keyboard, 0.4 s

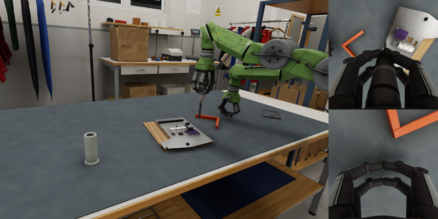R 385 384 1112, -3 100 8, -79 -8 61, 0, tips 19 -7 130, 18 6 130, -18 5 130, -18 -6 130. L 189 204 928, -1 100 -1, -77 -1 -64, 1, tips 22 6 142, 18 -11 144, -18 -9 144, -18 16 145. Base. Camera 404, 2 31 95, 100 -6 0

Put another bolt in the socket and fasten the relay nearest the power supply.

R> r5 L> x1
